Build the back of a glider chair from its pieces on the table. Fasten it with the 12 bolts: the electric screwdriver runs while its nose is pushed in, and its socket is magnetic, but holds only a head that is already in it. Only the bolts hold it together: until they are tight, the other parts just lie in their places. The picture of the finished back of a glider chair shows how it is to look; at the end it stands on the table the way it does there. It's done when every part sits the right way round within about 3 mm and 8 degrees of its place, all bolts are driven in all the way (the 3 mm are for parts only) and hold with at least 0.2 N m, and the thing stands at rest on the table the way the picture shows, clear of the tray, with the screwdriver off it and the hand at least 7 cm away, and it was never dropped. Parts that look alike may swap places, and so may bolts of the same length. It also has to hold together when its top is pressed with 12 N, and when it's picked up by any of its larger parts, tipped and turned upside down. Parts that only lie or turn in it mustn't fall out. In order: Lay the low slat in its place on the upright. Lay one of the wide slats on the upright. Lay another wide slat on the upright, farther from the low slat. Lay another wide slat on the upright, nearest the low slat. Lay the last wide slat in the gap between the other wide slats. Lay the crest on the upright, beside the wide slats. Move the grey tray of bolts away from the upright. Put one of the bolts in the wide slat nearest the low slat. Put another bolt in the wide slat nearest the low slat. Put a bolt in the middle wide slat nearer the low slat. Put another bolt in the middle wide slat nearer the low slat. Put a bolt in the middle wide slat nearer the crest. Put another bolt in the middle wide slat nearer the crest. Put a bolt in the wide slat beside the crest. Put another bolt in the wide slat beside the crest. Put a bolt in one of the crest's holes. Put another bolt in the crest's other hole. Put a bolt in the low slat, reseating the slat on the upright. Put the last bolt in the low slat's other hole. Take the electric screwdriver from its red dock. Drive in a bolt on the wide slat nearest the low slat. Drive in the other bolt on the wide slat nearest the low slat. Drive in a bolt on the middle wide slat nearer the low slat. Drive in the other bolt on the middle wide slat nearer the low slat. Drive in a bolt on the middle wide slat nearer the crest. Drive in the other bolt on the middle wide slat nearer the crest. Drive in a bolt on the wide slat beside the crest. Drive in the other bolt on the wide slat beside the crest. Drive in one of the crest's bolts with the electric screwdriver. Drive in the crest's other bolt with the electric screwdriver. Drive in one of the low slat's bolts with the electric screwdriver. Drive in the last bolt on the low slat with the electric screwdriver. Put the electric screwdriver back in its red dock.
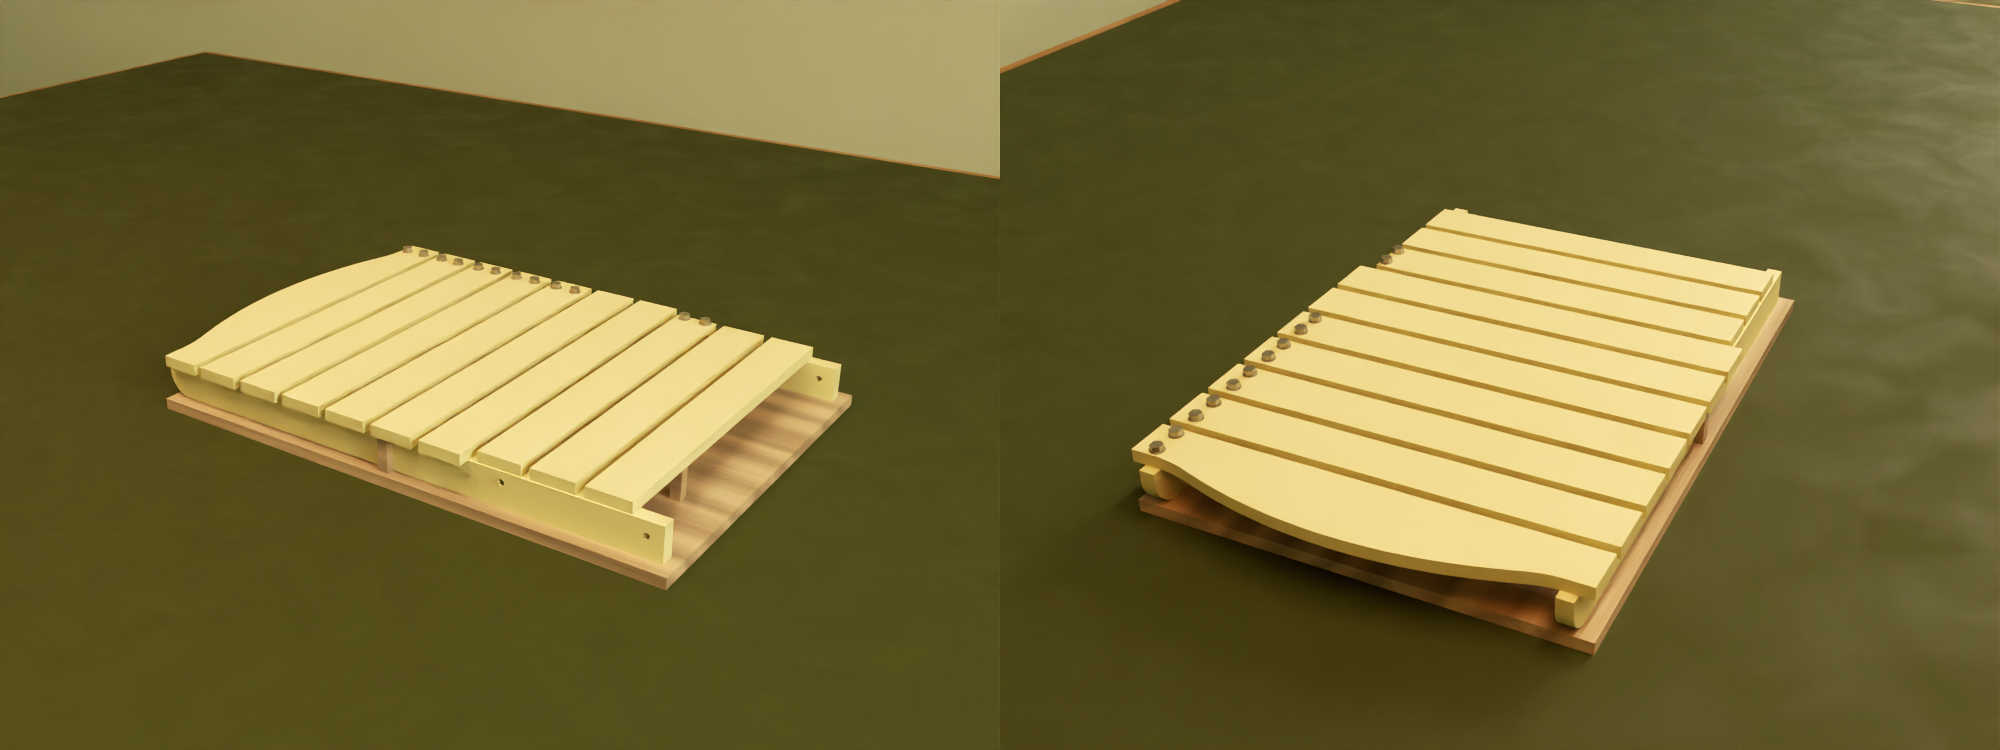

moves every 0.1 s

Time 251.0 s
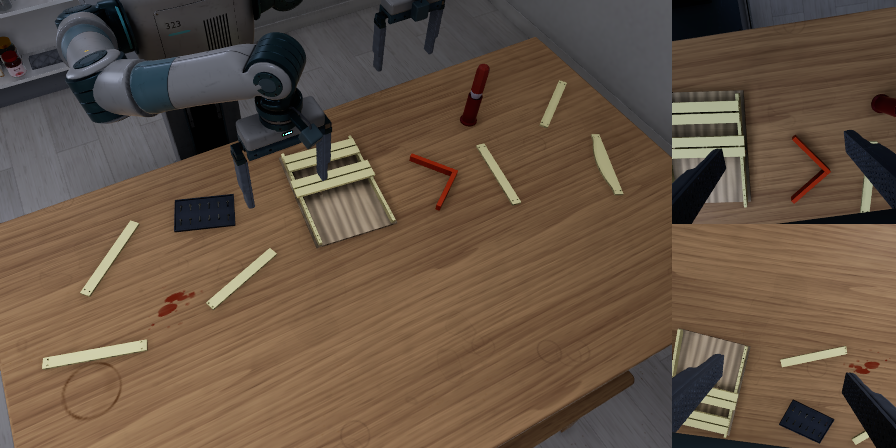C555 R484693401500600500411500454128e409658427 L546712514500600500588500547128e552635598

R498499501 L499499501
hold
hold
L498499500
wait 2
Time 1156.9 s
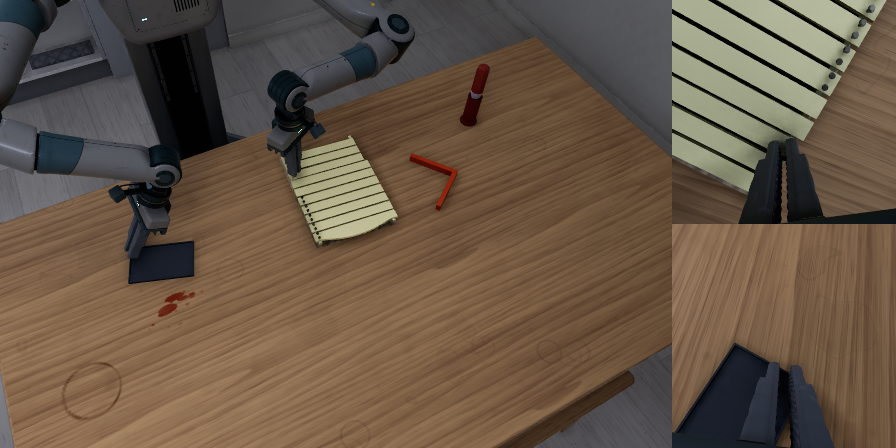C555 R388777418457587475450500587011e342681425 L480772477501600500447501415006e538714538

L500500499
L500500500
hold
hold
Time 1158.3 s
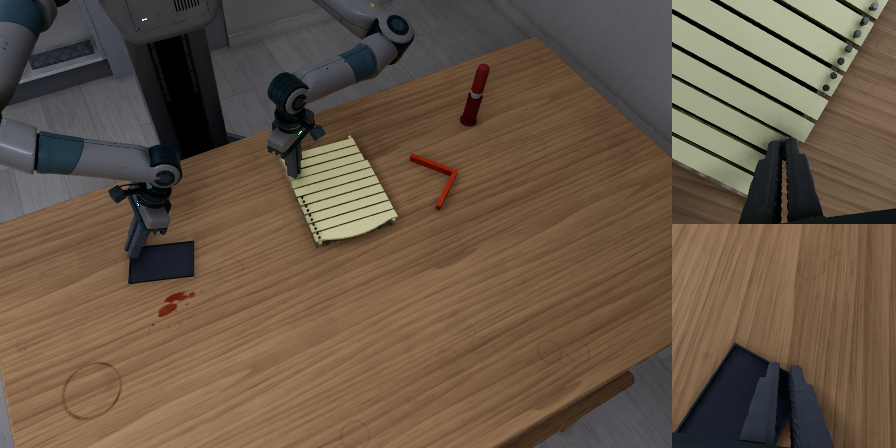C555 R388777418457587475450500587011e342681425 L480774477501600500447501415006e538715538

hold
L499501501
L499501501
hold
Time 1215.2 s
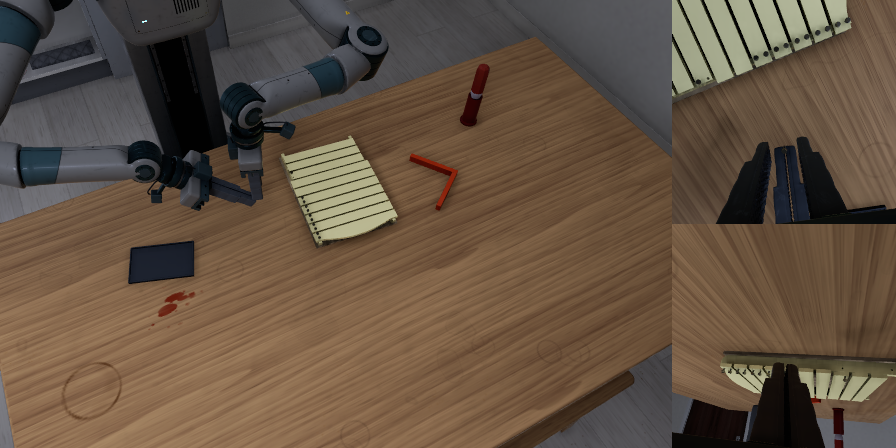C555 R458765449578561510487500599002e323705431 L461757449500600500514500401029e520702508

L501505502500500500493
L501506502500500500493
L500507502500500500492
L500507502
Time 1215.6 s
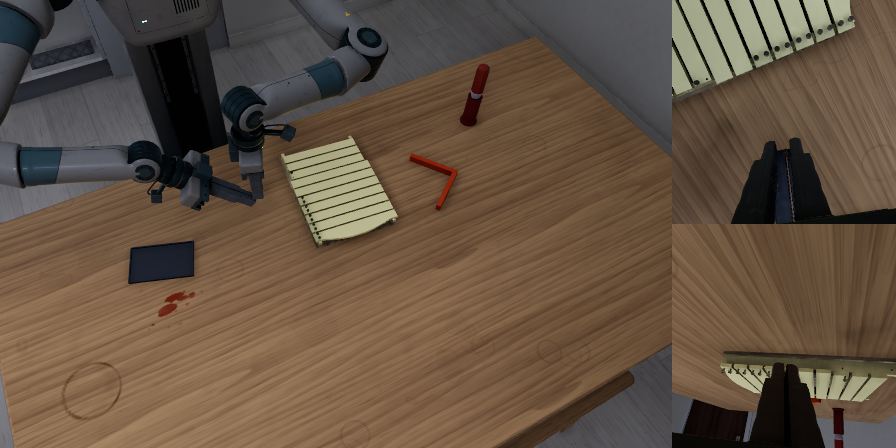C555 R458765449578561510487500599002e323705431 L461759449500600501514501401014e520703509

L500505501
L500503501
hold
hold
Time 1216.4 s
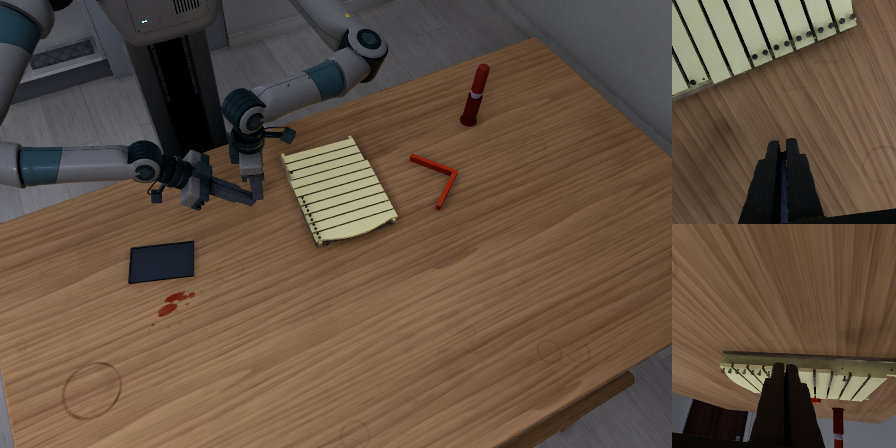C555 R458765449578561510487500599002e323705431 L461761449500600500514500401007e520704509

hold
hold
hold
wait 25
R500499501500500500515
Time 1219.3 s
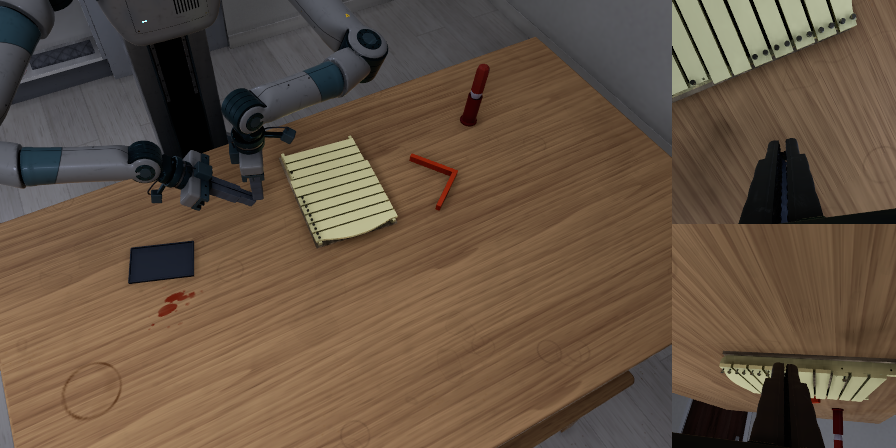C555 R458765449578561511487500599002e323705431 L461761449500600500514500401006e520705509

R500499501500500500507
L500499501
R499499502499500500493
R498499501
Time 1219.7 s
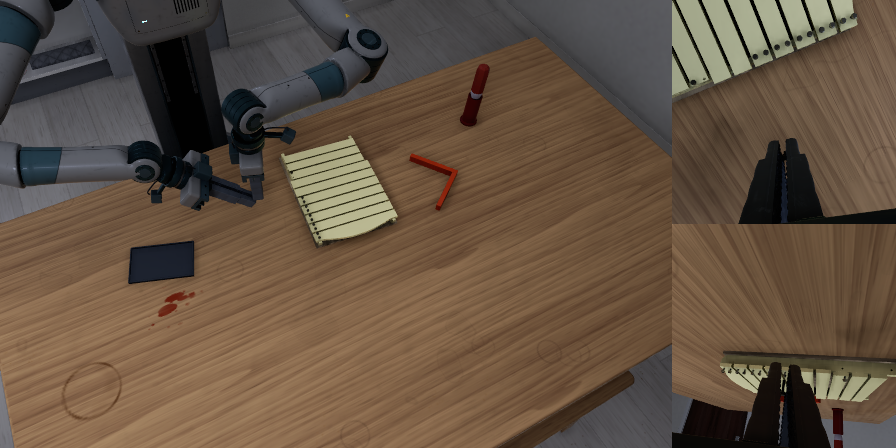C555 R458765449578561510487500599010e323705431 L461761449500600500514500401006e520705509

R495499501 L500498501
R492499500 L501497501
R486498499500499501500 L504496503500501500500
R480496497498498503500 L507495505500502500500
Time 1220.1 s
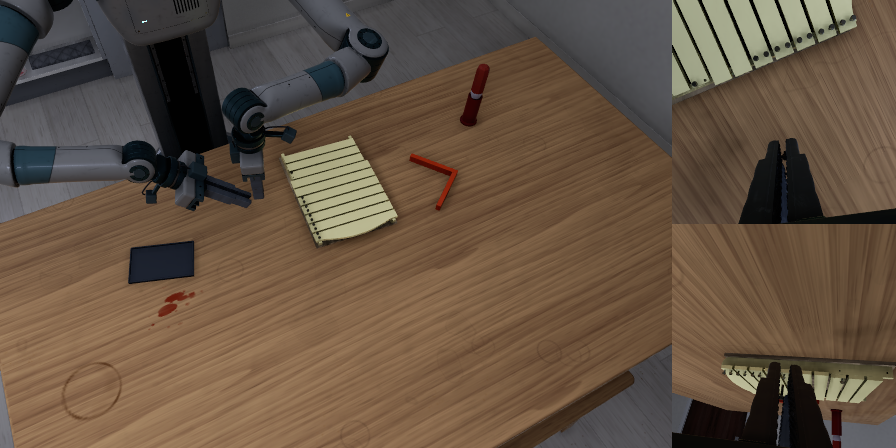C555 R454765448578562510486500599010e320704431 L461760449501600500513500401006e520704509

R472493494496497505500e484473497 L513496509500506500500
R464490492495496507500 L519497515500510500500
R456487490493494510500 L526500523500516500500
R448484488491492513500 L531503531500522500500
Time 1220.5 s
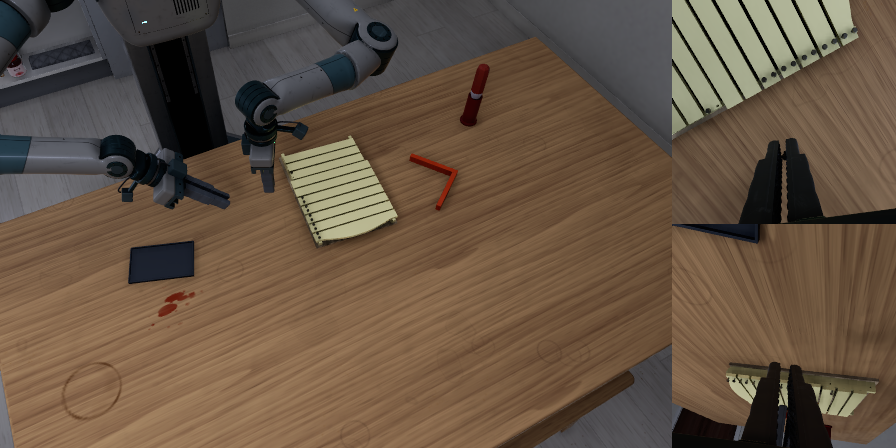C555 R441762444571570510481506598010e312694431 L468760455501600500499500400006e526703514

R443480486490491515500 L534508538500527500500
R440478485490490516500e470456508 L536511542500530500500
R439477484490489516500 L534513542500529500500
R439477484491489516500 L531513538501526500500
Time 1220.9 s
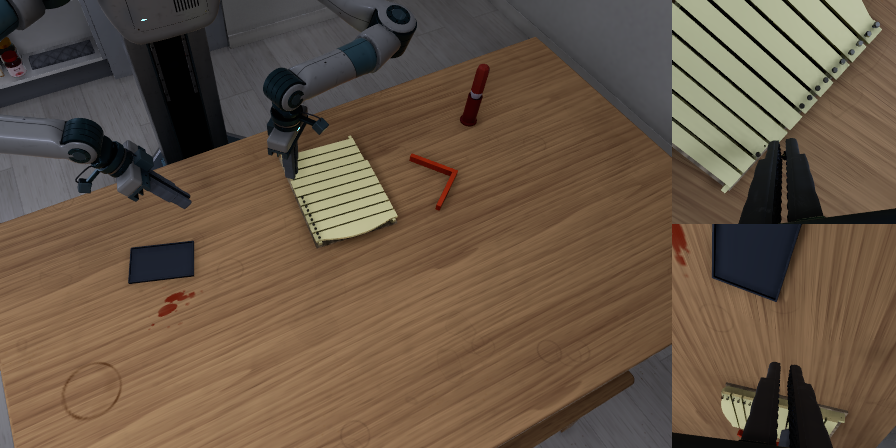C555 R419754438556582507467514594010e301678434 L481764469501600500464500407006e538703529

R439478485492489517500 L525514531501520500500
R438477485492488517500 L519514522501515500500
R438477484492487517500e477477514 L511512515500509500500
R438477484493487517500 L506510508500505500500
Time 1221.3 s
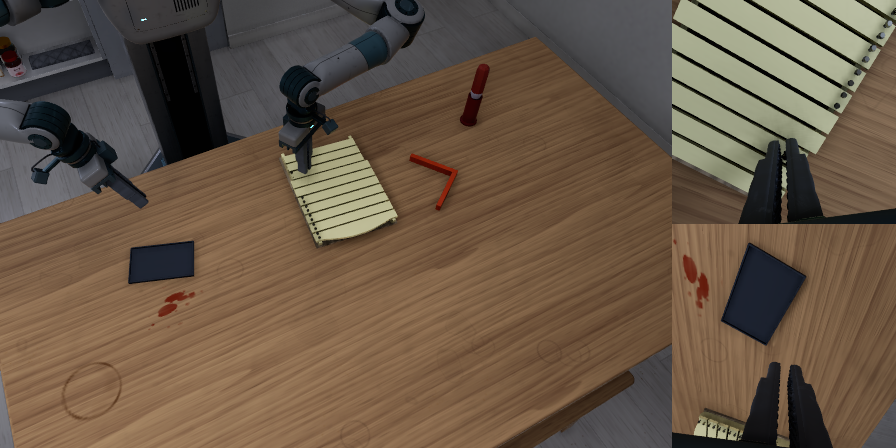C555 R397746432538592505452515586010e290670440 L487769477501600500448500415006e543704540

R439477484494488517500 L501507504
R439476484494488518500 L500506502
R441476483495487517500
R442477484496487517500e488487511
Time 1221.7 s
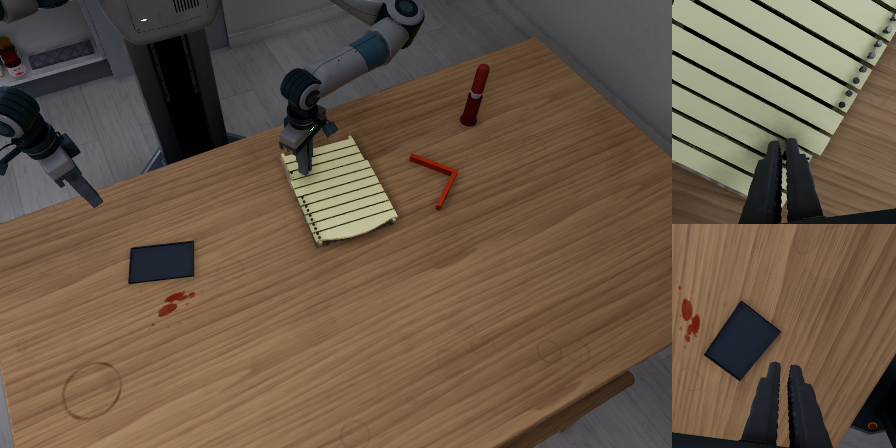C555 R376738426518598503437510577010e282665445 L487771477501600500447501415006e544705541

R447479486497489516500
R453482488497490514500
R464485491498492511500
R474489493498495508500
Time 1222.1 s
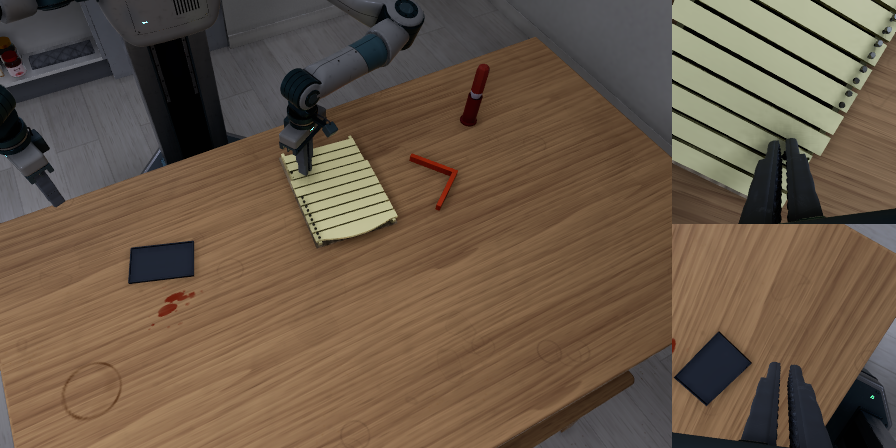C555 R360733422503600501427502569010e278662449 L487771477501600500447501415006e544706541

R485493497499497505500
R493496499
hold
hold
hold
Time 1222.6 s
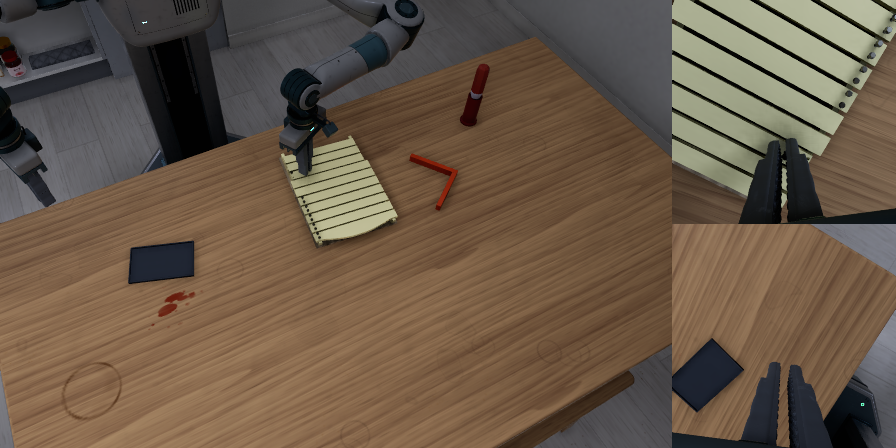C555 R357731421500600501426500567010e277662450 L487771477501600500447501415006e544706541

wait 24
L498500499
L495500498
L491499496
L487499494
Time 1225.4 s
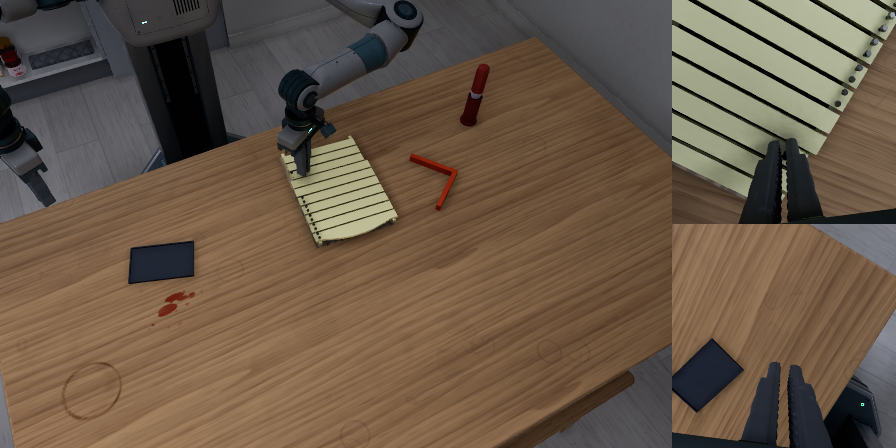C555 R357731421500600501426500567010e277662450 L486771476501600500447501415006e543707539

L486499493
L488500494
L492500496
hold
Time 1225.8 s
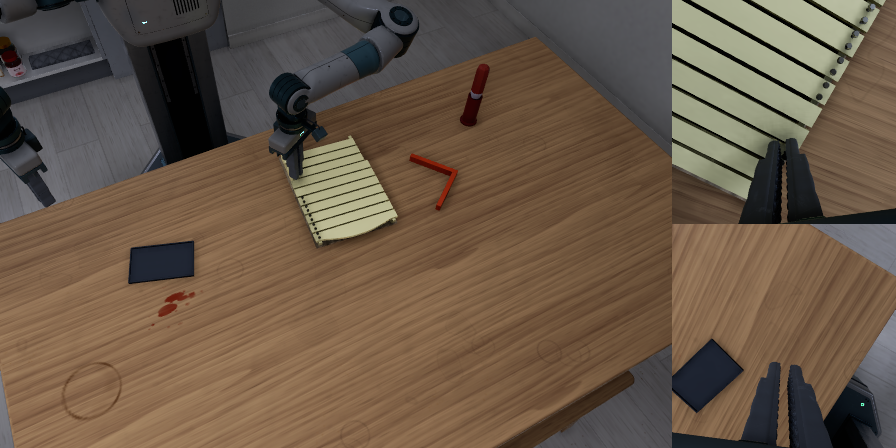C555 R357731421500600501426500567010e277662450 L481771474501600500447501415006e540707535

L499500500
hold
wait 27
L500500502
L501501502
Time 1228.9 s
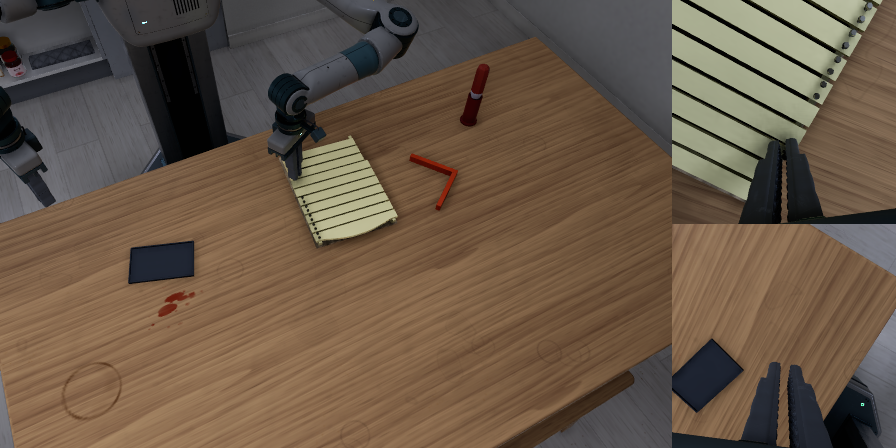C555 R357731421500600501426500567010e277662450 L481772474501600500447501415006e540708535

hold
L501501502
L500501502
L500501501
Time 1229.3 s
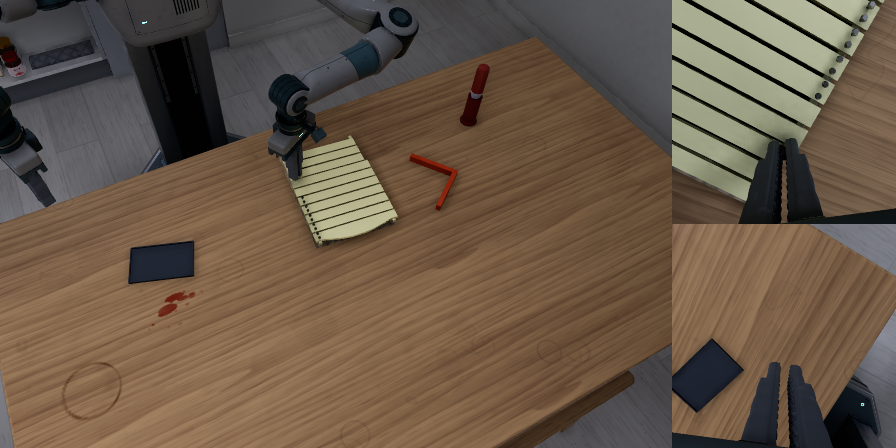C555 R357731421500600501426500567010e277662450 L481772474501600500447501415006e540708535

L499501500
L500501500
hold
L501501501
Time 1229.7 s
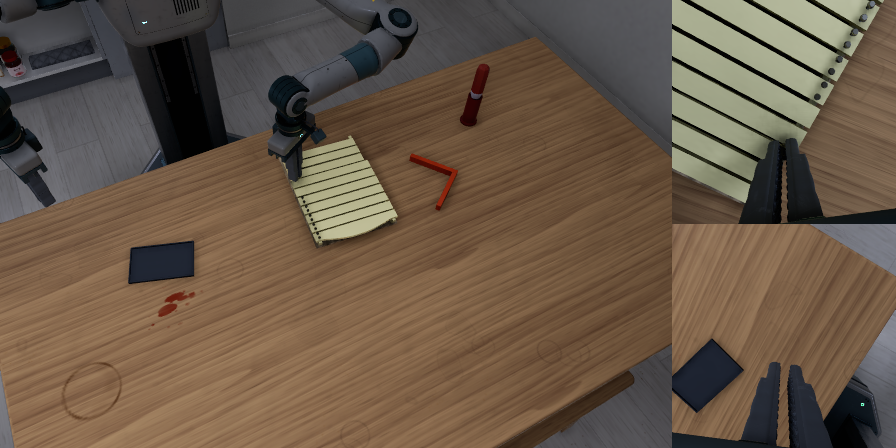C555 R357731421500600501426500567010e277662450 L481773474501600500447501415006e540708535

hold
L501501502
L501501502
L500501502
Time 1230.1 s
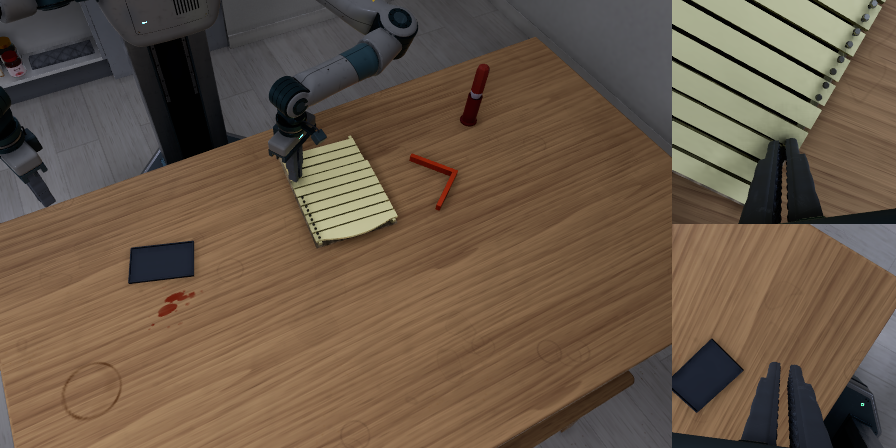C555 R357731421500600501426500567010e277662450 L481774474501600500447501415006e540709535

L500501501
L500501501
L500501501
L500501502
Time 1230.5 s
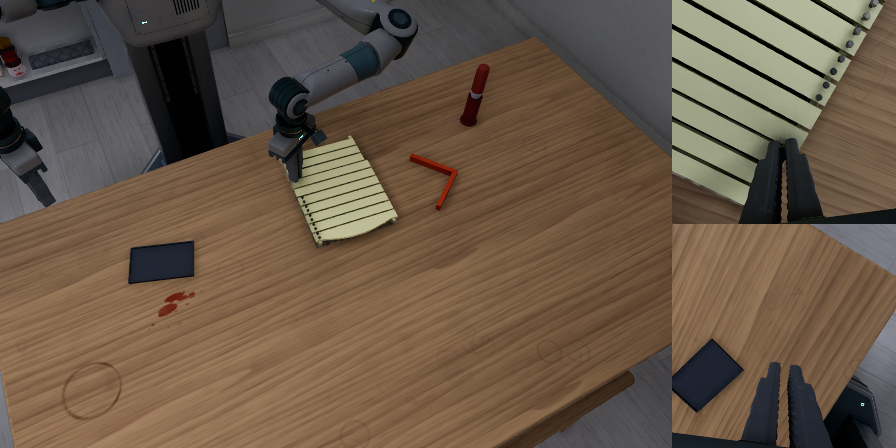C555 R357731421500600501426500567010e277662450 L481774474501600500447501415006e540709535

L500502502
hold
L500501502
hold
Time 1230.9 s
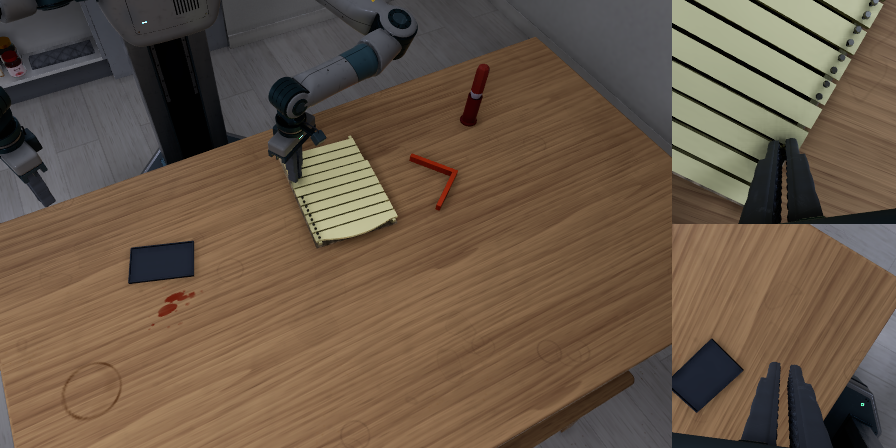C555 R357731421500600501426500567010e277662450 L481774474501600500447500415006e540709535

L500500501
hold
L500501501
hold
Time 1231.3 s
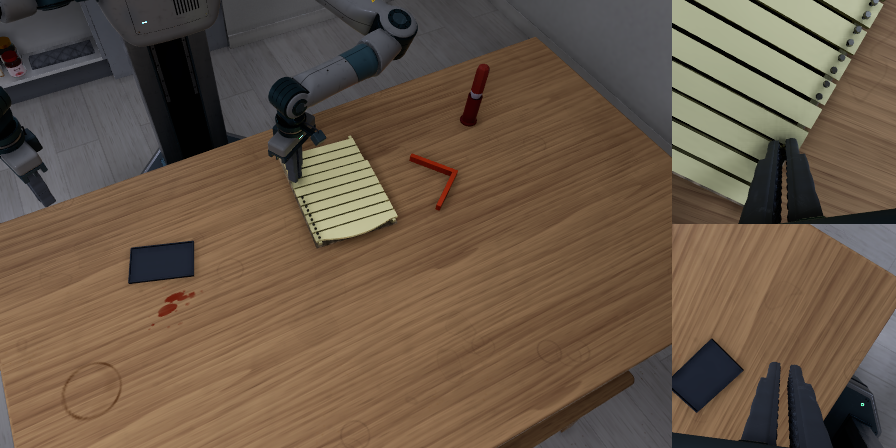C555 R357731421500600501426500567010e277662450 L481774474501600500447501415006e540709535

L501501501
hold
hold
L500500501
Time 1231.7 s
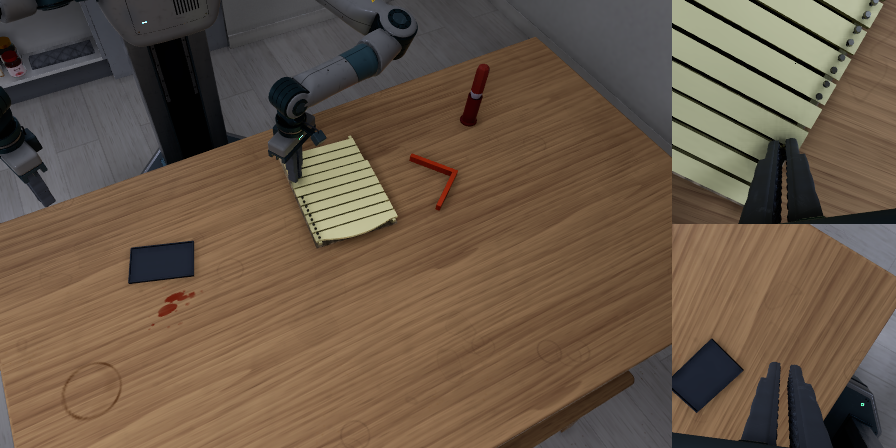C555 R357731421500600501426500567010e277662450 L481774474501600500447501415006e540709535

hold
hold
hold
hold
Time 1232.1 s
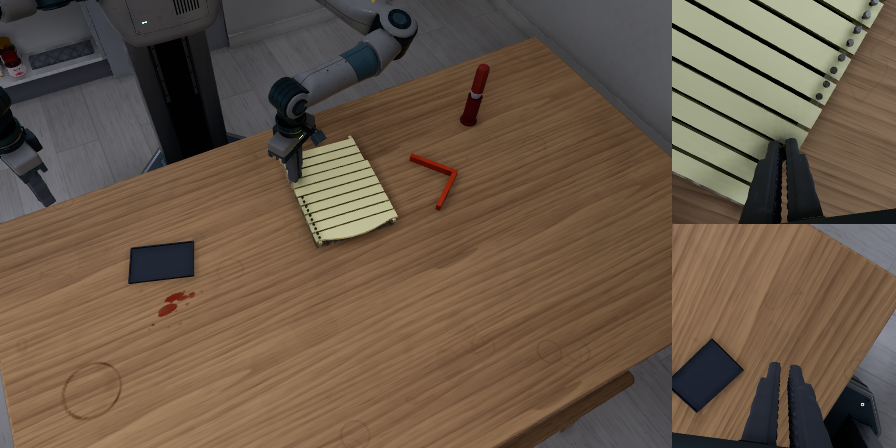C555 R357731421500600501426500567010e277662450 L481774474501600500447501415006e540709535

hold
hold
hold
Le487538508
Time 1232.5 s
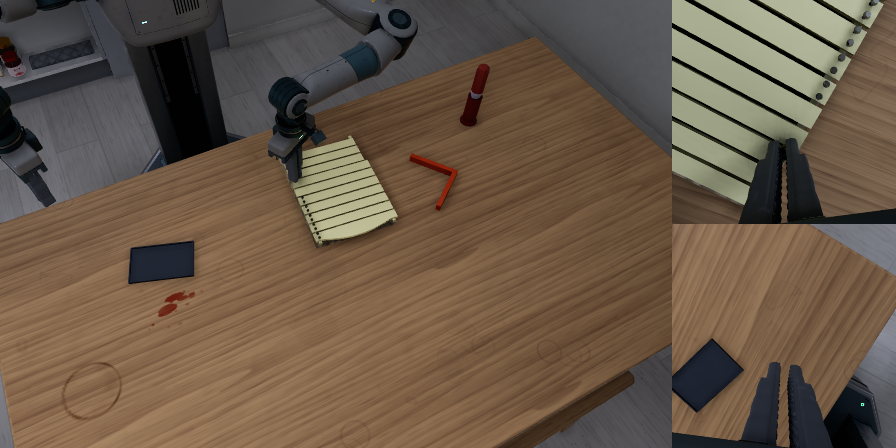C555 R357731421500600501426500567010e277662450 L481774474501600500447501415006e540709535

hold
L501501502
hold
hold
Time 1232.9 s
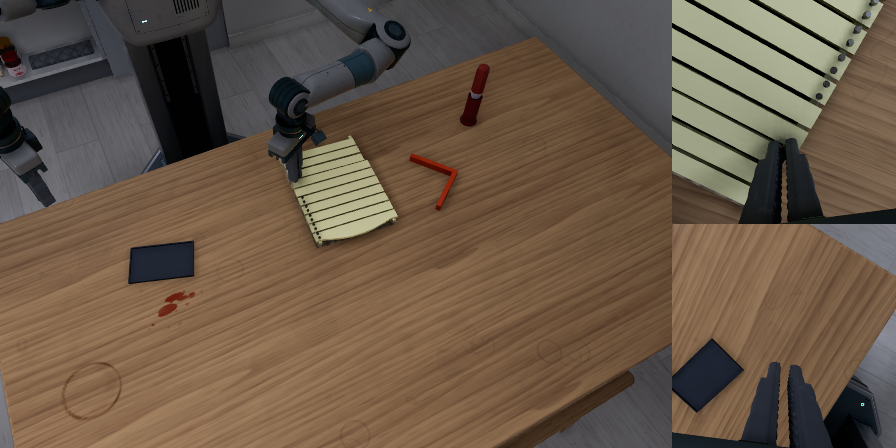C555 R357731421500600501426500567010e277661450 L481774474501600500447500415006e537718537

hold
hold
hold
hold
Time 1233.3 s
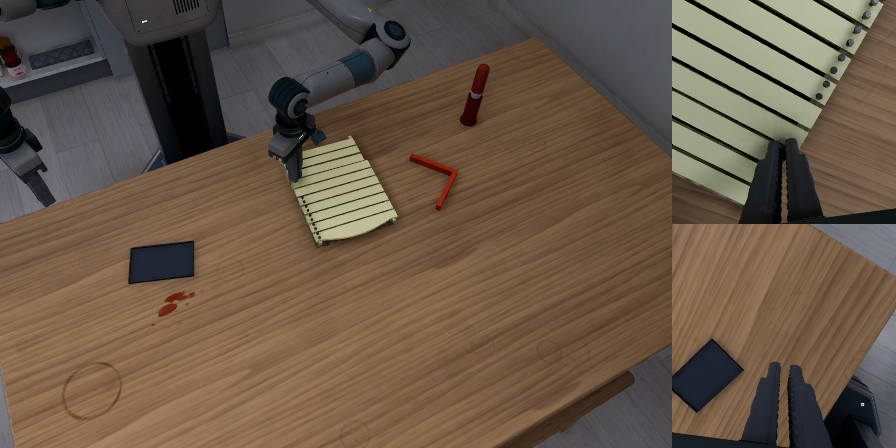C555 R357731421500600501426500567010e277661450 L481774474501600500447501415006e537718537

hold
hold
hold
hold
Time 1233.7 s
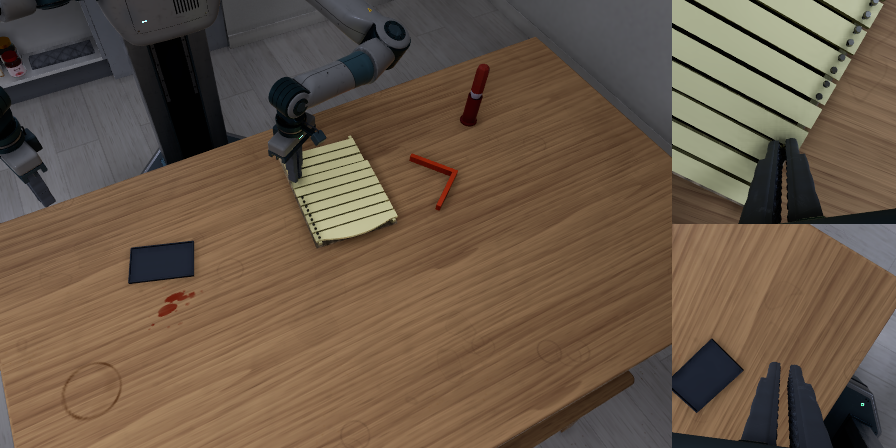C555 R357731421500600501426500567010e277661450 L481774474501600500447500415006e537718537

hold
hold
hold
hold
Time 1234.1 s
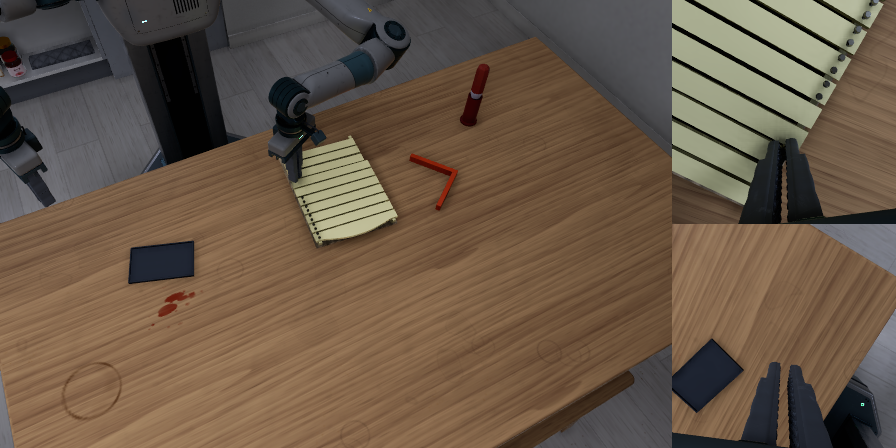C555 R357731421500600501426500567010e277661450 L481774474501600500447500415006e537718537

hold
hold
hold
hold
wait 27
